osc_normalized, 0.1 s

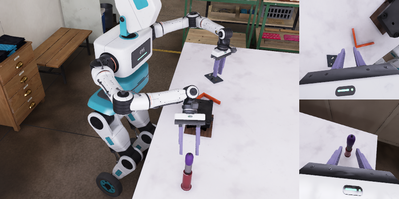R 586 -372 937, 30 -64 -71, -91 -42 0, 56. L 491 310 927, -3 -3 -100, -39 -92 4, 34. Base. Camera 853 -1211 1883, -38 70 -61, 88 48 0

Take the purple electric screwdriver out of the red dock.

[0.001, -0.003, -0.003, 0.000, 0.000, 0.000, 0.12, 0.000, 0.000, 0.000, 0.000, 0.000, 0.000, 0.46, 0.000, 0.000, 0.000]
